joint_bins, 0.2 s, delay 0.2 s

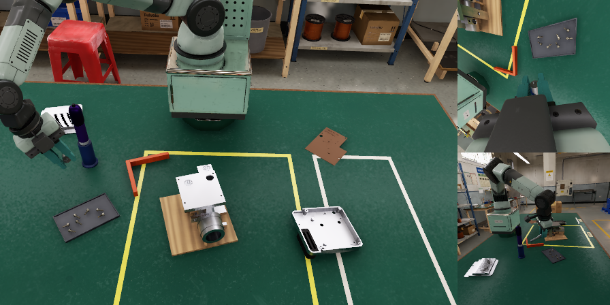R joints 66 63 43 76 -26 72 -59, 404 -349 165, -12 37 -92, 55 -75 -37, 19. Camera 1090 14 869, -72 4 -70, 1 100 5

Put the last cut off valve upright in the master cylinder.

137 135 146 145 141 125 104 28
